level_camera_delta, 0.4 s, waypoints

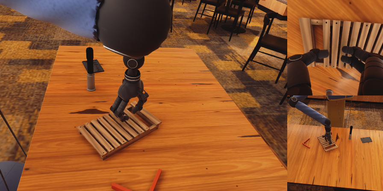R 2 642 741, 0 100 0, -74 0 -67, 33, tips 0 -28 159, 15 27 160, -15 27 160. Base. Camera 708, 6 58 81, 100 -10 0

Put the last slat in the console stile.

R516486439500499500501t500499501i500500500m500500500
